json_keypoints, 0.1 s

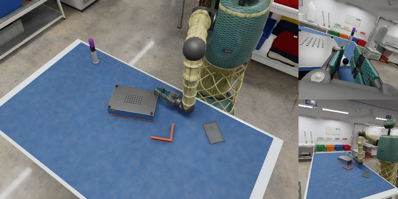R 508 -373 878, -26 -97 4, -97 26 0, 24. Base. Camera 1462 -102 2132, -56 -20 -81, -32 95 -1
{"arm": {"points": [538.6, -256.7, 873.2, 529.4, -378.3, 878.2, 486.4, -366.9, 878.2]}, "base": [0.0, 0.0, 0.000]}

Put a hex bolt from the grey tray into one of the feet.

{"arm": {"points": [537.9, -257.3, 880.3, 528.6, -378.9, 885.4, 485.6, -367.5, 885.5]}}
